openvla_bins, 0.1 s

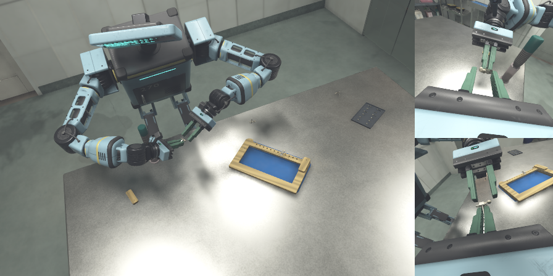R -116 20 1386, 75 -21 62, 63 52 -58, 4. L -84 -8 1381, -66 75 -3, -63 -52 57, 33. Base. Camera 1197, -12 -65 -75

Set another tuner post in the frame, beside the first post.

128 128 128 128 128 128 0 127 130 128 126 127 129 76 128 128 128
